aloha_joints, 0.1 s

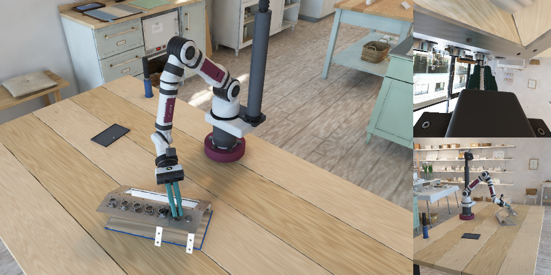R joints -1 41 123 96 68 -4, 441 195 137, 48 78 -41, -86 51 -3, 6. Camera 838 678 850, -59 -55 -59, -68 73 0
[-0.023, 0.712, 2.150, 1.678, 1.188, -0.077, 0.08]

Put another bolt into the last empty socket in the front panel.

[-0.025, 0.720, 2.145, 1.681, 1.191, -0.082, 0.07]
